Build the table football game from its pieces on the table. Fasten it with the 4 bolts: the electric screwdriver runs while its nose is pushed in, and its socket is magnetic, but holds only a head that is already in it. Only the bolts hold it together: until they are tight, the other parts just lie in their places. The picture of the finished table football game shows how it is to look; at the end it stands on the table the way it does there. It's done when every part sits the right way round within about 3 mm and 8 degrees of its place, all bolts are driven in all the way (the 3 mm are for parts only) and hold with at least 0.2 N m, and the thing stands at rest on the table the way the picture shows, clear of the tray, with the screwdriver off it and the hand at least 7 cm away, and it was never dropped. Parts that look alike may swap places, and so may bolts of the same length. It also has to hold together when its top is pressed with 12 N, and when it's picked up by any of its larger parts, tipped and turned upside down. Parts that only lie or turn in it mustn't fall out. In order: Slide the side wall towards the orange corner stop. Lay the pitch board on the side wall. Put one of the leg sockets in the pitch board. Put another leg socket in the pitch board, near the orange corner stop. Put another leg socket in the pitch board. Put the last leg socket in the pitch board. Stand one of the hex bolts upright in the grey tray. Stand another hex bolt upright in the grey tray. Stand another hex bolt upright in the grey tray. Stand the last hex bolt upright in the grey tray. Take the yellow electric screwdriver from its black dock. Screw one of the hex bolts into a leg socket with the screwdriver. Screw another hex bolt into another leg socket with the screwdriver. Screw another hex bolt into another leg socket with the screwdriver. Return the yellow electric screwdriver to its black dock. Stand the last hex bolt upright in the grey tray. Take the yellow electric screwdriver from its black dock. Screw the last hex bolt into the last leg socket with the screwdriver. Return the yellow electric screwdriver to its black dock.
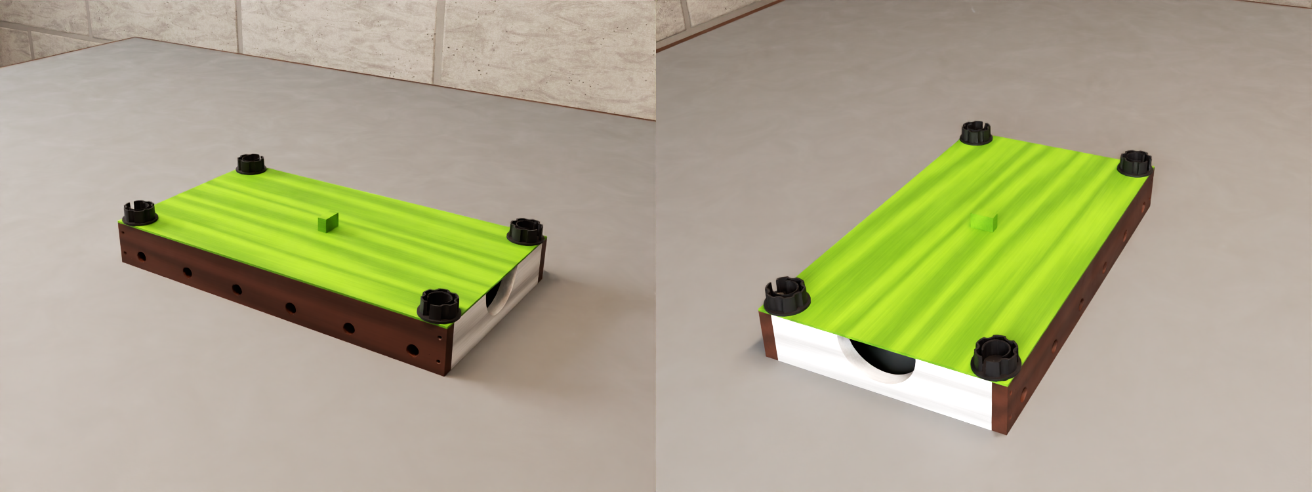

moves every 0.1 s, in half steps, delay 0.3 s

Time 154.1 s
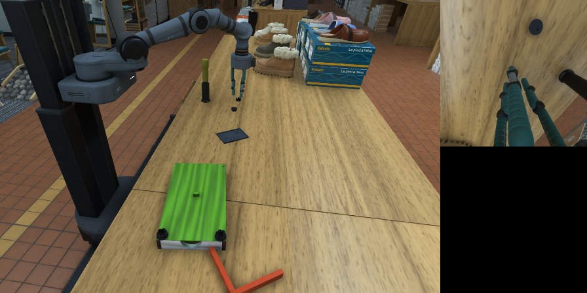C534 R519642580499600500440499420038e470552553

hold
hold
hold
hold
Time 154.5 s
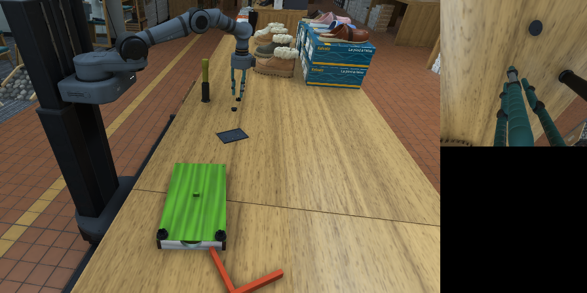C534 R519642579499600500440500420038e470552552

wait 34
R500502500
R500510500
R500518500
R500522500
R500522500
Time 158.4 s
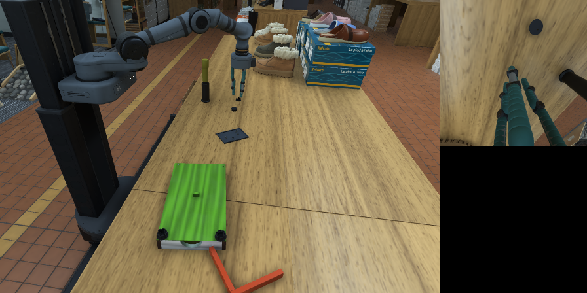C534 R519642580499600500440500420038e470552553

R500518500
R502514501
hold
hold
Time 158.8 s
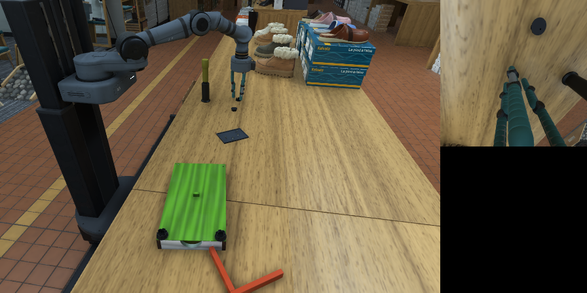C534 R519646580499600500440499420038e471554553

R500500500500500500462
R500500500
hold
hold
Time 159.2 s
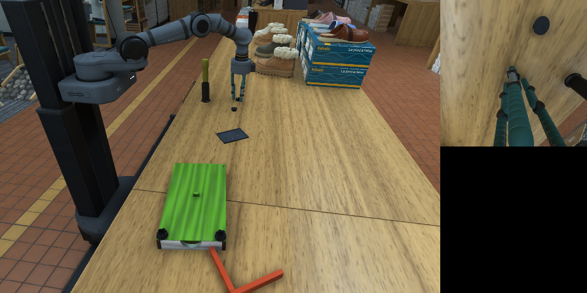C534 R520648580499600500440500420038e471555553

hold
hold
hold
hold
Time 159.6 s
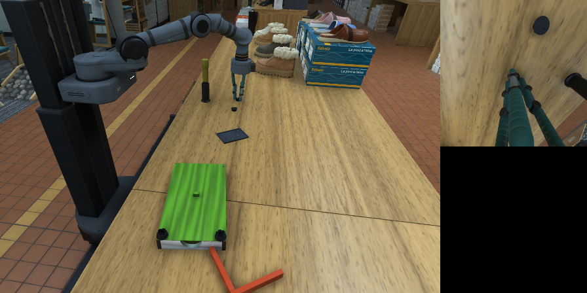C534 R520648580499600500440499420024e471555553

hold
hold
hold
hold
